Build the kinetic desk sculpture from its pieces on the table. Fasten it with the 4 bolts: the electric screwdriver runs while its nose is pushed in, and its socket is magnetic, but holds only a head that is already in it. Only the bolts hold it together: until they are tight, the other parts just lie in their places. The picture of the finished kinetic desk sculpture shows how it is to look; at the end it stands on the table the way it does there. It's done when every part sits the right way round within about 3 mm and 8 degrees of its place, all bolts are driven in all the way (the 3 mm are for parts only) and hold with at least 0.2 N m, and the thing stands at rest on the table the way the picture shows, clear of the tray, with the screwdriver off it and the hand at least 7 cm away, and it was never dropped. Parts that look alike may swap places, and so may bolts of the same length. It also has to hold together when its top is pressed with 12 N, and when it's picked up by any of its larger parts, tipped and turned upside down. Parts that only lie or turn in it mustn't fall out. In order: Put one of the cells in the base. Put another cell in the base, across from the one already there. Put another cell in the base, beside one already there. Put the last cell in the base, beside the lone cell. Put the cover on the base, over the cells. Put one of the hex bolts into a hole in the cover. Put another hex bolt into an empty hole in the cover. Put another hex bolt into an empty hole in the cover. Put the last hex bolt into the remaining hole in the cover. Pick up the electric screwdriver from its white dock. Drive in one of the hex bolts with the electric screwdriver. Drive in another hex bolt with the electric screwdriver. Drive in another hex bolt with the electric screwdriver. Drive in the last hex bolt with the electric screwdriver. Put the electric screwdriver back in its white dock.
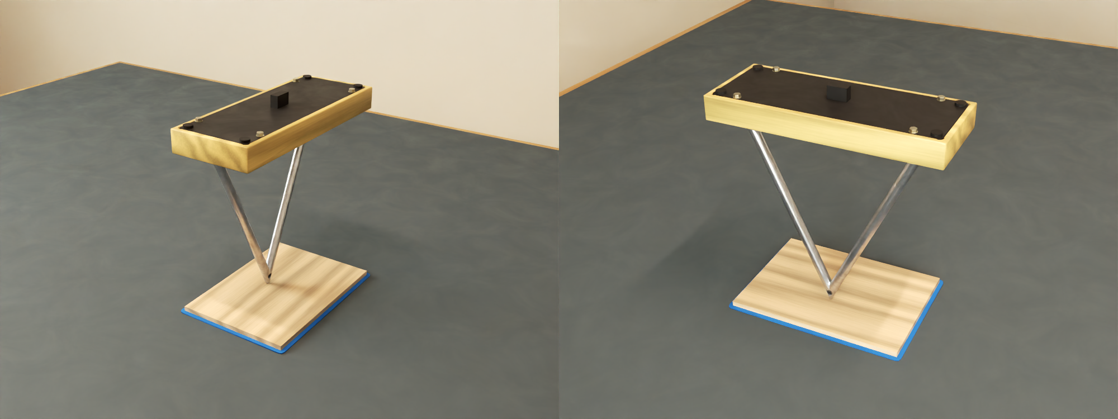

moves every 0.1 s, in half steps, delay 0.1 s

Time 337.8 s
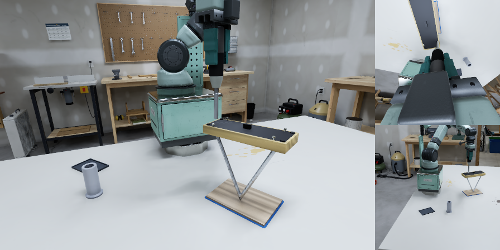C517 R516503377499600500434499425034e549431450

R500498500
hold
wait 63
R500500500
R497500501
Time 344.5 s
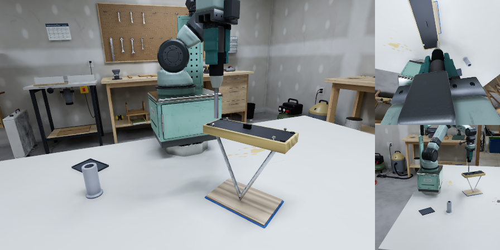C517 R516503377499600500434499425034e549431450

R495502503
R495506503
R495508503
R494506504
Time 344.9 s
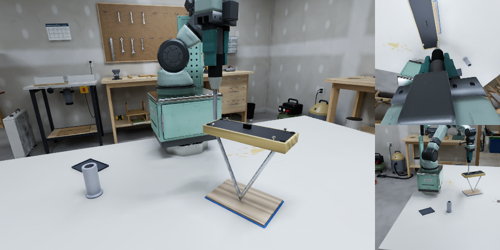C517 R515505377499600500434499425034e549431450

R496504505
R497504503
hold
hold
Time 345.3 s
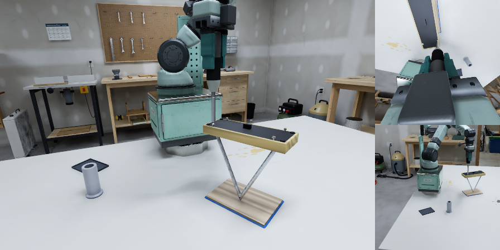C517 R514506378499600500434499425034e549431450

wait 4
R500500500
R499502497
R499502497
R500502500
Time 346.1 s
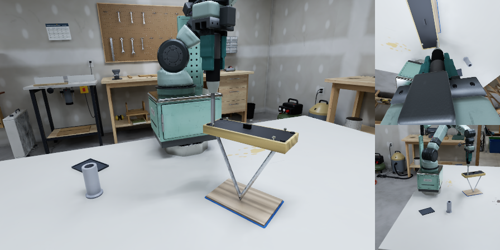C517 R514506377499600500434499425034e549431449

R500500500
hold
hold
hold
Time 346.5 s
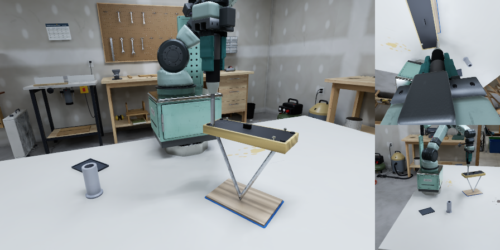C517 R514507377499600500434499425034e549432449

hold
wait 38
R501498503
R501500503
R501500503
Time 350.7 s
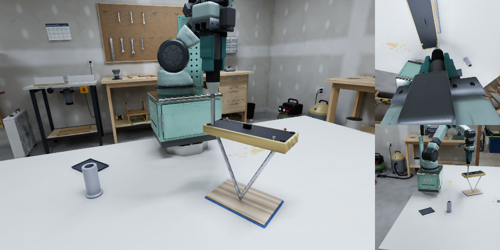C517 R514507378499600500434499425034e550432450

R499502502
R499502502
R499504502
hold
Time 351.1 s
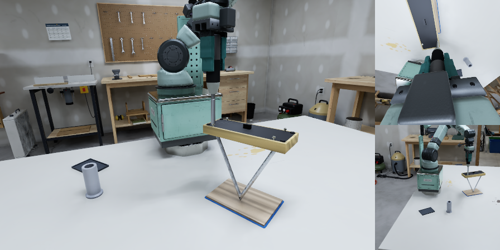C517 R514507378499600499434499425034e550432450

hold
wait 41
R499506502
hold
R499508502
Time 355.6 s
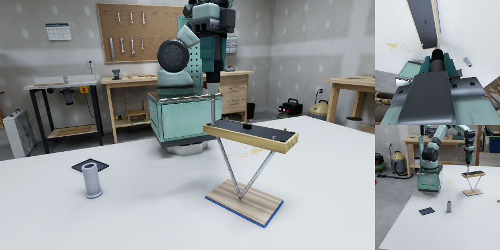C517 R514507378499600499434499425034e550432450

R501508504
hold
R499506502
hold
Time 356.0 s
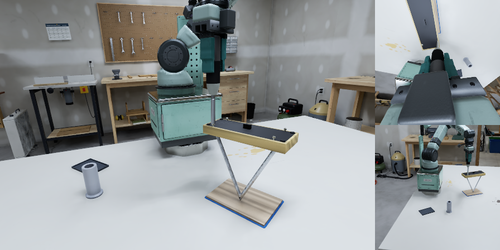C517 R514508378499600499434499425034e550432450

hold
R501508503
hold
hold
R499506502
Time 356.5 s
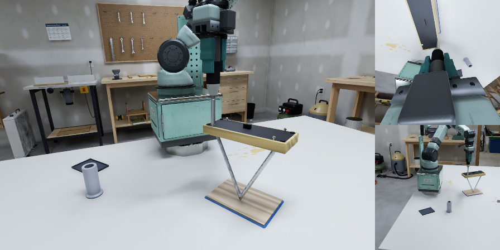C517 R514508378499600499434499425034e550432450

hold
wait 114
R499508502
R499510502
R499510502
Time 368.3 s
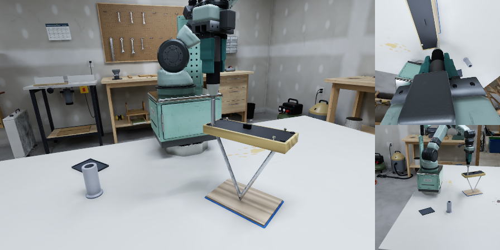C517 R514508378499600499434499425034e550432450

hold
hold
R499512502
hold
R501510503
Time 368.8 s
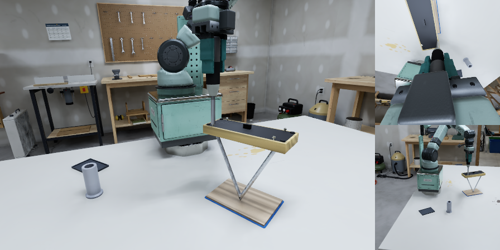C517 R514508378500600499434499425034e550432450

hold
R501510504
hold
hold
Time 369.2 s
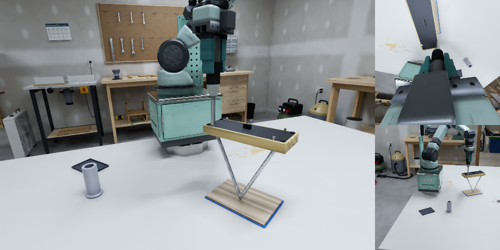C517 R514508378499600498434498425034e550432450

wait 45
R501506503
R501500503
R506482506
R516460514
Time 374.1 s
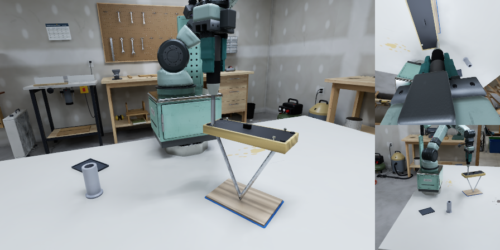C517 R515506378499600499434499425034e550432451

R534456526
R549472542502500501500
R551494542
R538510532
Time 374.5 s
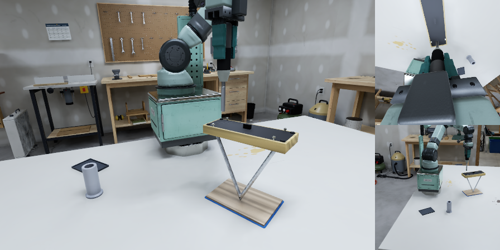C517 R524501386499600500434499425034e552433462

R523514520
R510510509
hold
hold
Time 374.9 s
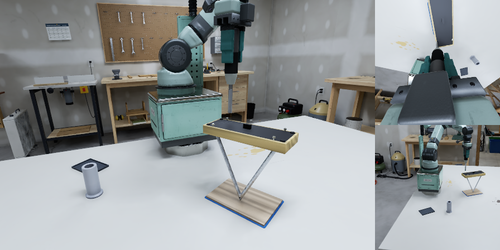C517 R527503388499600500434500425034e554435465

hold
hold
hold
hold
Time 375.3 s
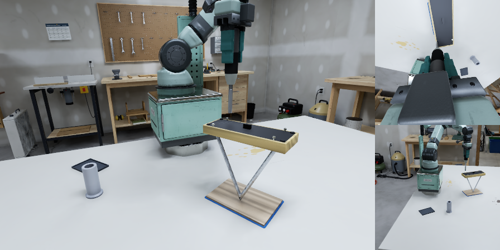C517 R527503388499600500434500425034e554435465

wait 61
R498500499
R496504501
R494506504
R496506507
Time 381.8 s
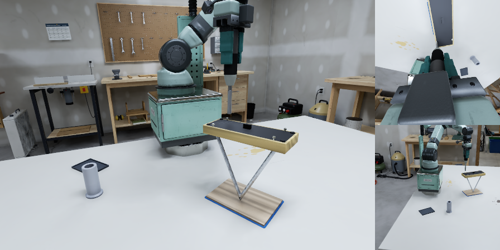C517 R526504389499600500434500425034e554435465

R496508505
R494508504
R495506503
R497506501e496496499
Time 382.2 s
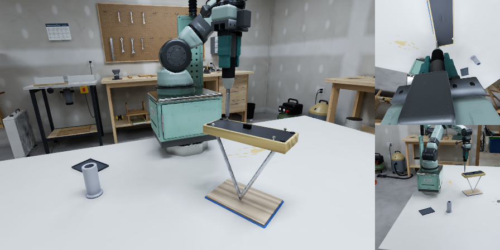C517 R525506390499600500434500425034e554435465

R499508502
R499506502
R499508502502502501500
R499510502
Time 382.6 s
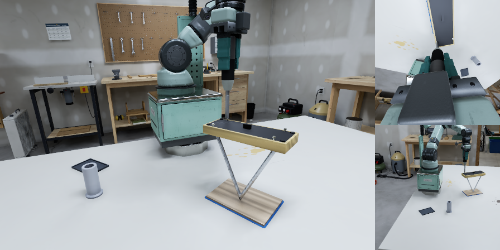C517 R525507390499600500433500426034e554435465

R501510503502500501500
R499510502
R499510502
R501510503
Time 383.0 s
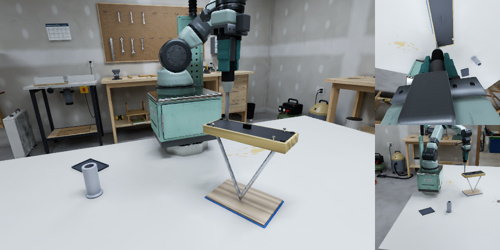C517 R525508390500600500433500425034e554435465

hold
hold
R499508502
hold
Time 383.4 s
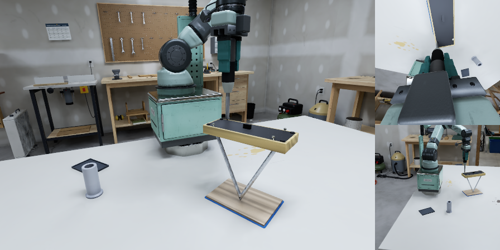C517 R525509390499600500433500425034e554435465

hold
R501508503
hold
R501508503
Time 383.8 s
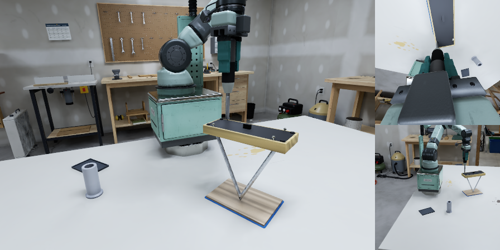C517 R525509390499600500433500425034e554435465

hold
hold
R499508504
hold
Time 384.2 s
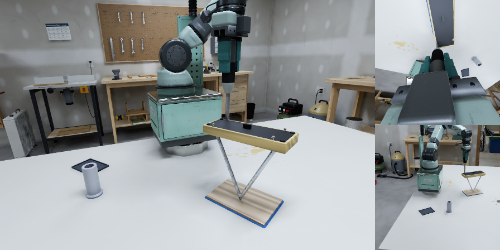C517 R525509390499600500433500425034e554435465

hold
hold
R501508503
hold
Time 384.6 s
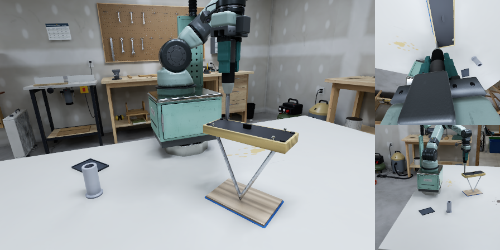C517 R525509390499600500433499425034e554435465

hold
R499508502
hold
hold
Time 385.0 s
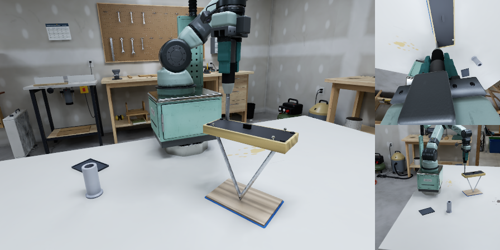C517 R525509390499600500433500425034e554435465

R501508503
hold
hold
hold
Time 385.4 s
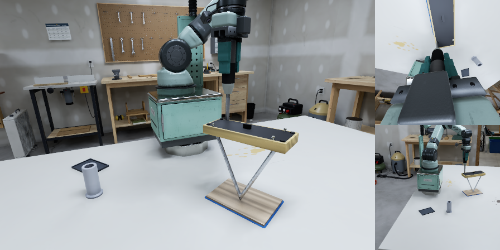C517 R525509390499600500433499425034e554435465

hold
R499508502
hold
hold
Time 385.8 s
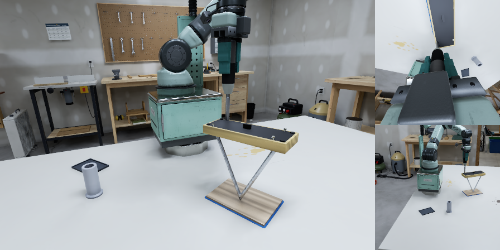C517 R525509390499600500433500425034e554435465

R501508503
hold
R501508503
hold
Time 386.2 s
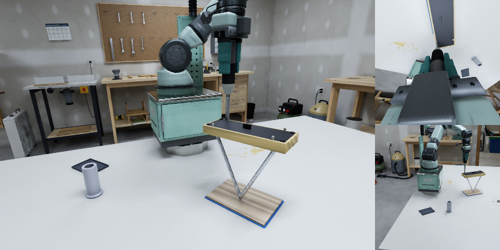C517 R525509390499600500434500425033e554435465

hold
hold
hold
hold
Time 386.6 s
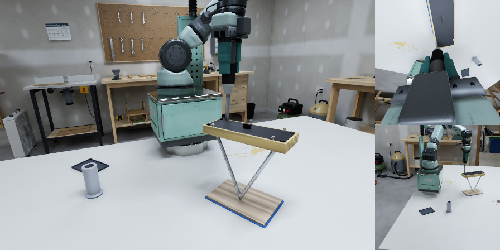C517 R525509390499600500433499425033e554436465

hold
hold
hold
hold
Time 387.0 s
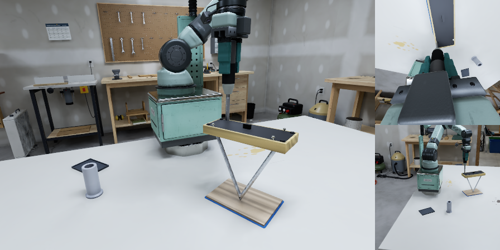C517 R525509390499600500433499425033e554436465

hold
hold
hold
hold
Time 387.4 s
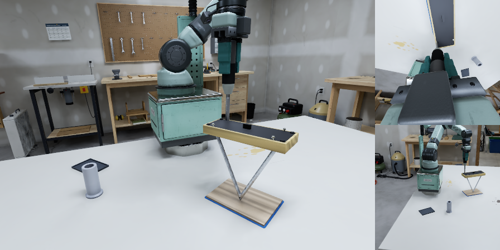C517 R525509390499600500433499425033e554436465

hold
hold
hold
hold
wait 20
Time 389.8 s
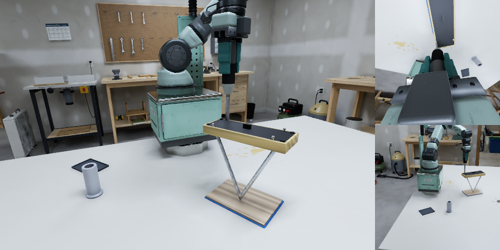C517 R525509390499600500433499425033e554436465

hold
hold
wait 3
R501506503
R501498503
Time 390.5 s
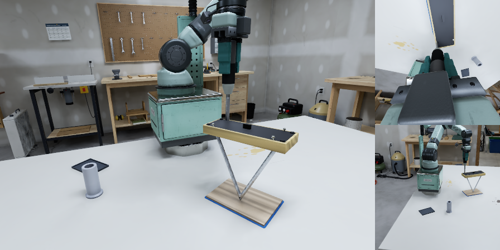C517 R525509390499600500433499425033e554436465

R504486499
R514466490
R530450474
R549456453
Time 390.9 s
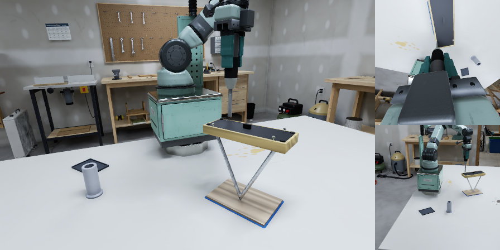C517 R530502386499600501433500426033e554435464

R567468436
R573482431
R576490430
R570500435
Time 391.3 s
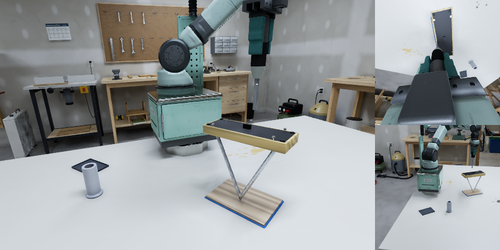C517 R544498373499600501433500425033e557439453

R564510441
R546518456
R530522474
R515516488
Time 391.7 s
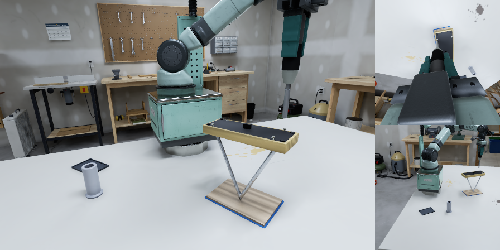C517 R554502363499600501433500425033e559444444

R506510496
hold
hold
hold
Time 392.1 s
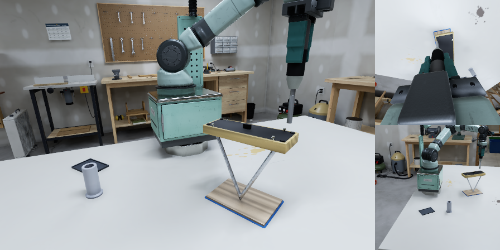C517 R555503363499600501433500425033e560445444

hold
hold
hold
hold
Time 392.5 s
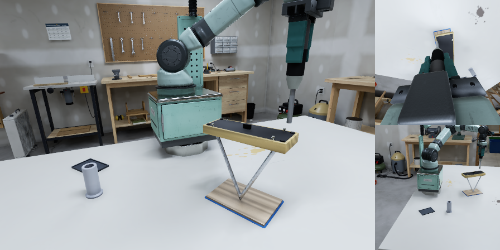C517 R555503363499600501433500425033e560445444

hold
hold
hold
hold
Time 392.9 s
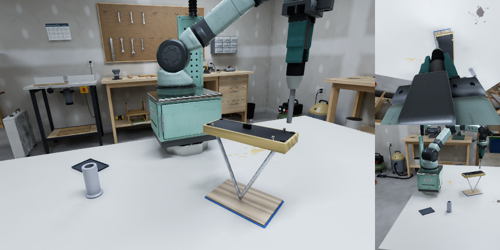C517 R555503363499600501433500425033e560445444

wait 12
R499500502
R497504503
R496506505
R496506505
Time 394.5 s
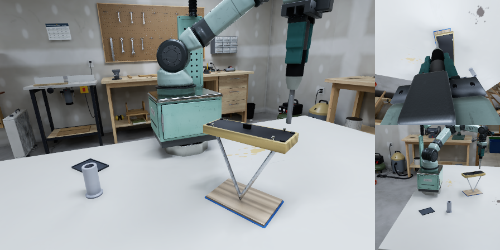C517 R555504363499600501433500426033e560445444

R494506504
R494508504
R495508503
R497506501
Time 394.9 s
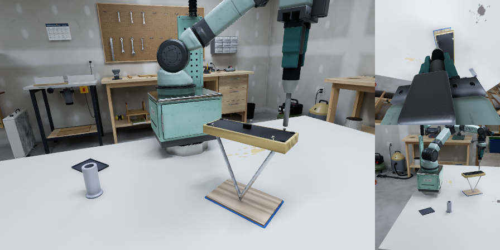C517 R554506364499600501433500425033e560446445

R498506499
R500506500
R500510500
R500512500
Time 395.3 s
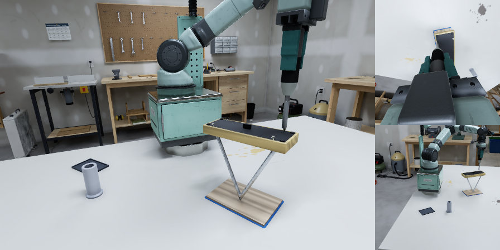C517 R553507364499600501433500425033e561446445

R500512500
hold
R500512500
hold
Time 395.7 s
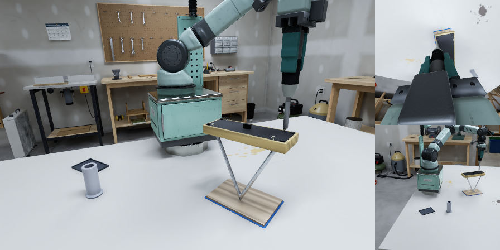C517 R553508364500600500433500426033e561446445

R500510500
R499510502
hold
hold
